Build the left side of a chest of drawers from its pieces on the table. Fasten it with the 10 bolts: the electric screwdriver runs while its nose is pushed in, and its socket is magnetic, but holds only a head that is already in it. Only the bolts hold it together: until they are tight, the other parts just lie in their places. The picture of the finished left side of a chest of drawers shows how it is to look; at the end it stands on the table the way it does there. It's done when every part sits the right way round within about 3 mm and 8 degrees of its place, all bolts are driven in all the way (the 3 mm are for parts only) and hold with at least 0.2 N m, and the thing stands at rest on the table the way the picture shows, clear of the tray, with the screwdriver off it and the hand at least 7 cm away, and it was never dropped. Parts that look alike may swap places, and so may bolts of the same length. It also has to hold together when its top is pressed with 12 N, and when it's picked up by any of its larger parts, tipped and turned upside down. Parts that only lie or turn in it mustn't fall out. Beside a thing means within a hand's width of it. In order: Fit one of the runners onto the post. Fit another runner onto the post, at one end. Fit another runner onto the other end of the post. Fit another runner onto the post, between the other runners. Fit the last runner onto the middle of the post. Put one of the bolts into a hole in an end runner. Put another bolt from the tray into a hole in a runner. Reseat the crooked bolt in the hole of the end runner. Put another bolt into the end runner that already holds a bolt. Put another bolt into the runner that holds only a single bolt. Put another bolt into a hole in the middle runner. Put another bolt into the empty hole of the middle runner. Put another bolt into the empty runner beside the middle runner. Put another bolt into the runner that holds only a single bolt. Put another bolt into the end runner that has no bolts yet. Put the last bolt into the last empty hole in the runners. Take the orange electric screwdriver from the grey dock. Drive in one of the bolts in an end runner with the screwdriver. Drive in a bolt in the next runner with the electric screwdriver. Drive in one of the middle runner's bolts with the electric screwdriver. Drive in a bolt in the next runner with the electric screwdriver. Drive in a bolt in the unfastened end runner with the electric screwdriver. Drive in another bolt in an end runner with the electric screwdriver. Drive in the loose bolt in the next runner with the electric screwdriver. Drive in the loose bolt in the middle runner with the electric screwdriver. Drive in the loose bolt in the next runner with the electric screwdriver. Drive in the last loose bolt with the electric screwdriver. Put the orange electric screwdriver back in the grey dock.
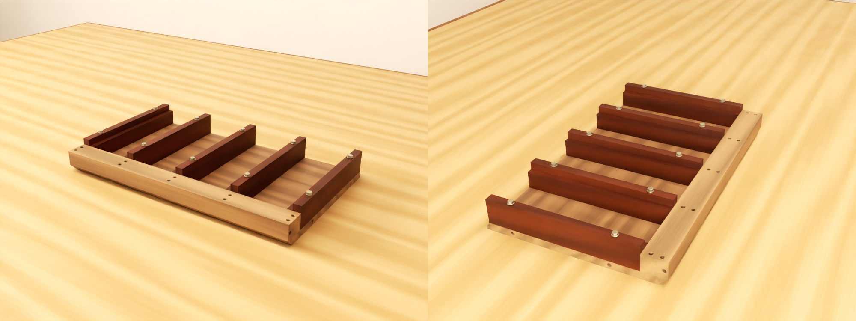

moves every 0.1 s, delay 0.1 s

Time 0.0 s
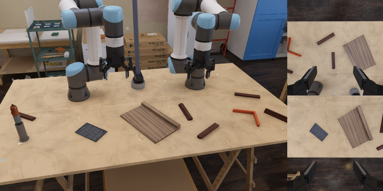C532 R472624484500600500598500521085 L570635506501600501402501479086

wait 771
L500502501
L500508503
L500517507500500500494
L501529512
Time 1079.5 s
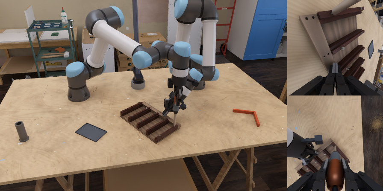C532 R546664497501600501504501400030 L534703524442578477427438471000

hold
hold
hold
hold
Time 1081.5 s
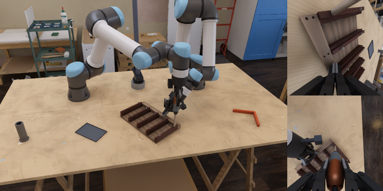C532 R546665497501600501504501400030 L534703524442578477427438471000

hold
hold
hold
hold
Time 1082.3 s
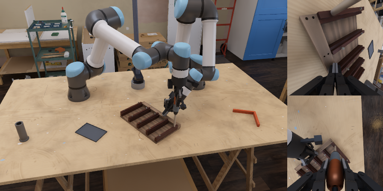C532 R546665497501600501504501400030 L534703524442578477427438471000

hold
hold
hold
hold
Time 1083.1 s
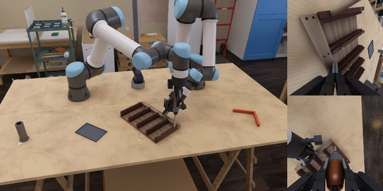C532 R546665497501600501504501400030 L534703524442578477427438471000

hold
hold
hold
hold
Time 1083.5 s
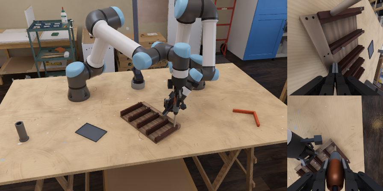C532 R546665497501600501504501400030 L534703524442578477427438471000

hold
hold
hold
hold
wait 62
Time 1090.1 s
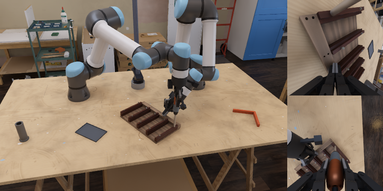C532 R546665497501600501504501400030 L534703524442578477427438471000

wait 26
R500504500
R500500500
R500494500
R498488502
R493477508
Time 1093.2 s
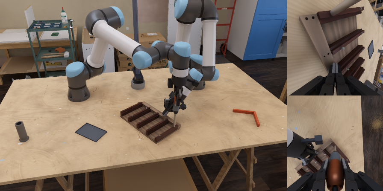C532 R546664497501600501504501400030 L534703524442578477427438471000

R487473516
R478483526
R473496531
R478508524
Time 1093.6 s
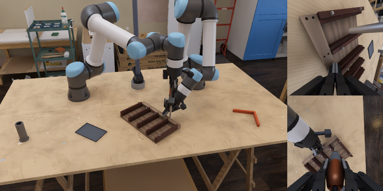C532 R538656505501600500504500400030 L534703524442578477427438471000

R486514515
R494512506
R499506502
R500503500
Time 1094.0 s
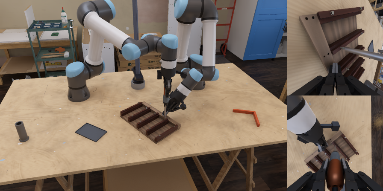C532 R533661511501600500504500400030 L534703524442578477427438471000

hold
hold
hold
hold
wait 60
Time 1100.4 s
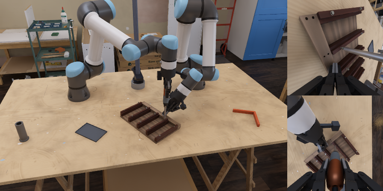C532 R533661511501600500504500400030 L534703524442578477427438471000

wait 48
R500500500
R500502500
R500505499
R500507499
R500507500
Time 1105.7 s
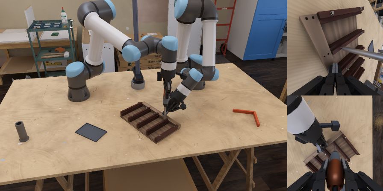C532 R533663511501600500504500400030 L534703524442578477427438471000

R500506500
R500506500
hold
hold
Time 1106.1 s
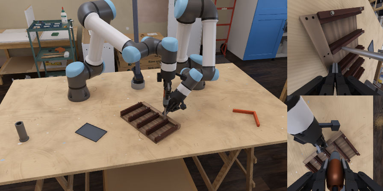C532 R533664511501600501504501400030 L534703524442578477427438471000

R499506500
hold
hold
R500506501
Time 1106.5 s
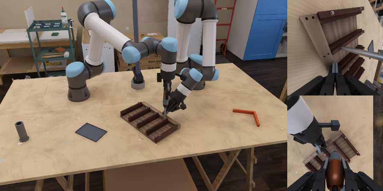C532 R533664511501600501504501400030 L534703524442578477427438471000

hold
hold
R500506500
hold
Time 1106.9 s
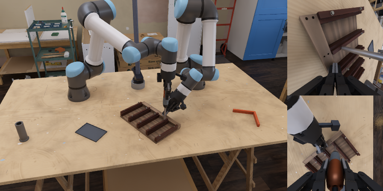C532 R533664511501600500504500400030 L534703524442578477427438471000

hold
R499506500
hold
hold
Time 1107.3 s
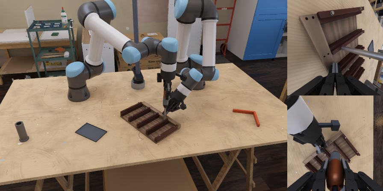C532 R533664511501600501504501400030 L534703524442578477427438471000

R500507501
hold
R500506500
hold
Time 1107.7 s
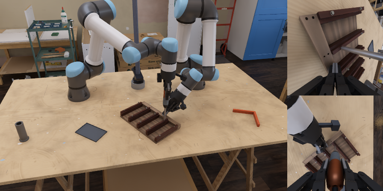C532 R533664511500600500504500400030 L534703524442578477427438471000

hold
R499506501
hold
hold
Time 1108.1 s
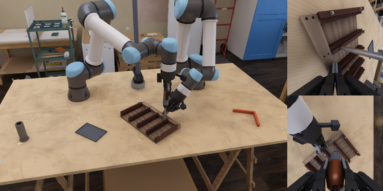C532 R533664511501600501504500400030 L534703524442578477427438471000

R500507500
hold
hold
hold
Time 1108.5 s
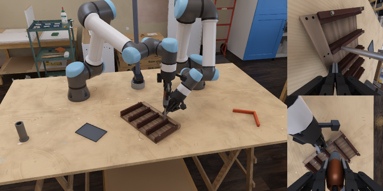C532 R533665511501600501504501400030 L534703524442578477427438471000

hold
hold
hold
hold
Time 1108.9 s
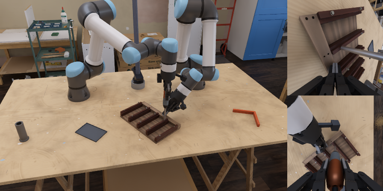C532 R533665511501600501504501400030 L534703524442578477427438471000

hold
hold
hold
hold
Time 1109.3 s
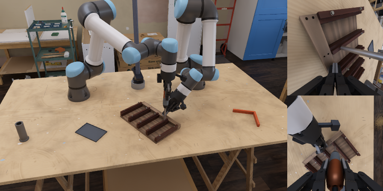C532 R533665511501600501504501400030 L534703524442578477427438471000

R500507500
hold
hold
R499506501
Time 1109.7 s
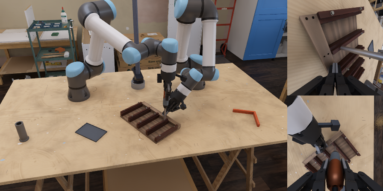C532 R533665511500600501504501400030 L534703524442578477427438471000

hold
hold
R500506500
R500507500
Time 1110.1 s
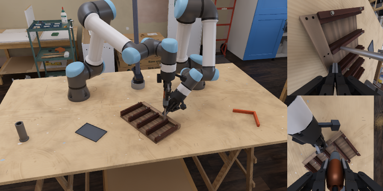C532 R533665511501600500504500400030 L534703524442578477427438471000

hold
hold
hold
hold
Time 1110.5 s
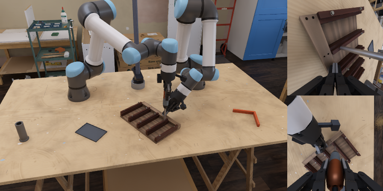C532 R533665511500600501504501400030 L534703524442578477427438471000

hold
hold
hold
hold
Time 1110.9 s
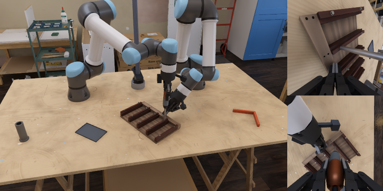C532 R533665511501600501504501400030 L534703524442578477427438471000

hold
hold
hold
R500507500
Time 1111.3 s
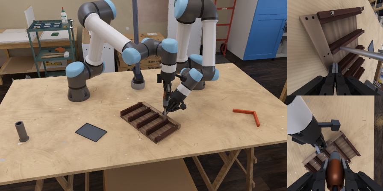C532 R533665511501600501504501400030 L534703524442578477427438471000

hold
hold
hold
hold
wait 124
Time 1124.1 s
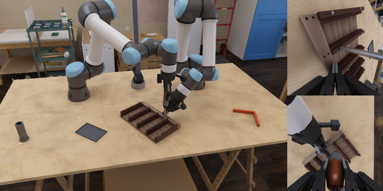C532 R533665511500600501504501400030 L534703524442578477427438471000

hold
hold
hold
hold
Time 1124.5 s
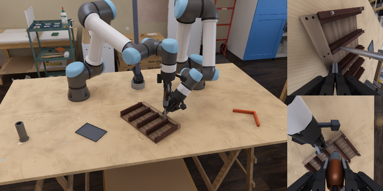C532 R533665511500600501504501400030 L534703524442578477427438471000

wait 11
R499505501
R499502501
R499497501
R499491501
R491484500
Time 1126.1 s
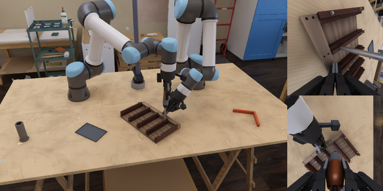C532 R533664511501600500504500400030 L534703524442578477427438471000

R478475499
R471479507
R471493522
R480505531
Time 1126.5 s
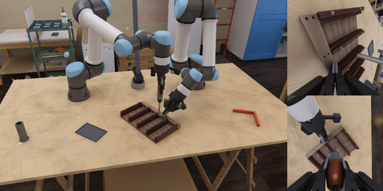C532 R524656513501600500504500400030 L534703524442578477428438471000

R492507532
R500506523
R502507512500500500500
R501505503 L500507500
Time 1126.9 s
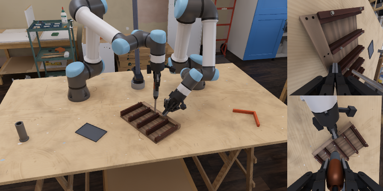C532 R520659525501600500504500400030 L534703524442578477427438471000

hold
R500500500
hold
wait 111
R500501500
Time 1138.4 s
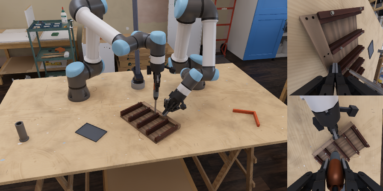C532 R520661525501600500504500400030 L534703524442578477427438471000

R500504499
R500506499
R500506499
R500506500
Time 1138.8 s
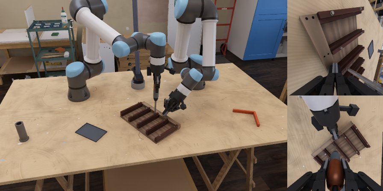C532 R521662525501600500504500400030 L534703524442578477427438471000

R500506500
hold
hold
R500505501
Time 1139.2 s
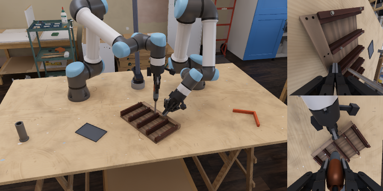C532 R521663525501600500504500400030 L534703524442578477427438471000

hold
R500504500
R500504500
R500505500
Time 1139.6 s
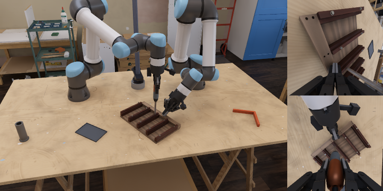C532 R521664525501600500504500400030 L534703524442578477427438471000

hold
hold
R500505500
hold
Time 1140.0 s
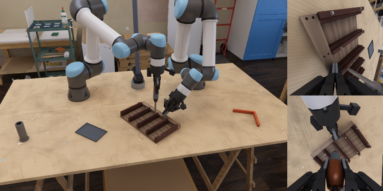C532 R521664525501600500504500400030 L534703524442578477427438471000

hold
hold
R500505500
hold
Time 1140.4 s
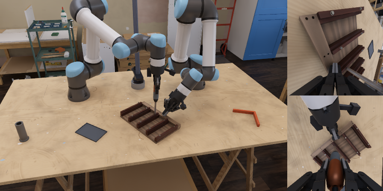C532 R521664525501600500504500400030 L534703524442578477427438471000

hold
hold
R499506501
hold
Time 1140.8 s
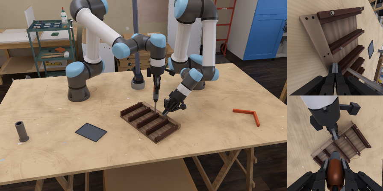C532 R521664525501600500504500400030 L534703524442578477427438471000

R500505500
R500505500
hold
hold
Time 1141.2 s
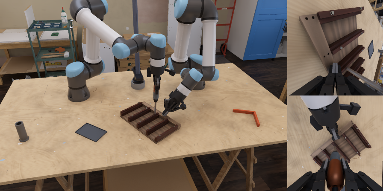C532 R521664525501600500504500400030 L534703524442578477427438471000

R500506500
hold
hold
hold
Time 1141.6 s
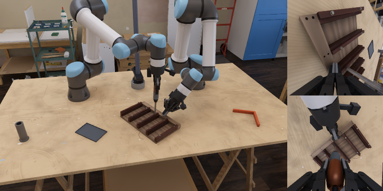C532 R521664525501600500504500400030 L534703524442578477427438471000

R499505501
hold
R499505500
hold
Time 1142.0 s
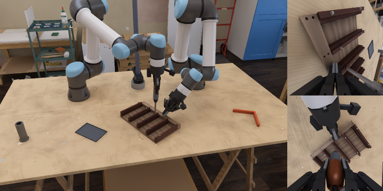C532 R520665525501600500504500400030 L534703524442578477427438471000

R500506500
hold
hold
hold
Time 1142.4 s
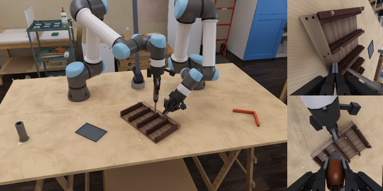C532 R521665525501600500504500400030 L534703524442578477427438471000

R499505501
hold
hold
R499505500
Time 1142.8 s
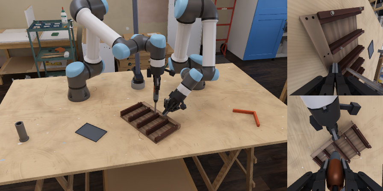C532 R521665525501600500504500400030 L534703524442578477427438471000

R499506500
hold
hold
hold
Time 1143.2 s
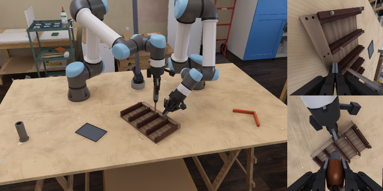C532 R521665525501600500504500400030 L534703524442578477427438471000

hold
hold
hold
hold
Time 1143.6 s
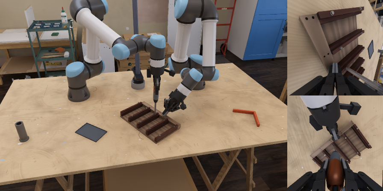C532 R520665525501600500504500400030 L534703524442578477427438471000

hold
hold
R500506500
hold
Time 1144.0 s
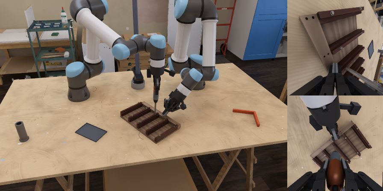C532 R521665525501600500504500400030 L534703524442578477427438471000

hold
R499505501
hold
hold
